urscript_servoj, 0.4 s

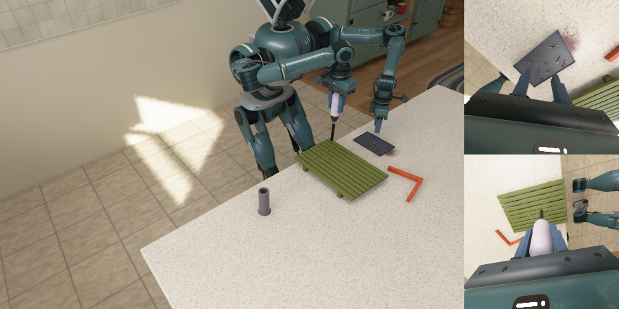R joints 111 30 -88 86 -73 103 -32, 480 -130 302, 0 0 -100, -100 0 0, 33. L joints 97 33 -107 94 -85 77 -80, 483 143 90, 0 0 -100, 64 -76 0, 41. Torso joints 324. Base. Camera 1204 -991 1010, -67 38 -64, 56 83 -9
servoj([1.9309, 0.5235, -1.5440, 1.5019, -1.2697, 1.7972, -0.5567]) # right
rq_move(178) # right
servoj([1.6910, 0.5843, -1.8636, 1.6486, -1.4896, 1.3418, -1.4006]) # left
rq_move(160) # left
set_torso([0.324])
set_base([0.000, 0.000, 0.0000])

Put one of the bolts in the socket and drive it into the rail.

servoj([1.9297, 0.5246, -1.5445, 1.5048, -1.2708, 1.7950, -0.5553]) # right
rq_move(255) # right
servoj([1.6800, 0.5903, -1.8782, 1.6506, -1.4990, 1.3238, -0.8594]) # left
rq_move(231) # left
set_torso([0.325])
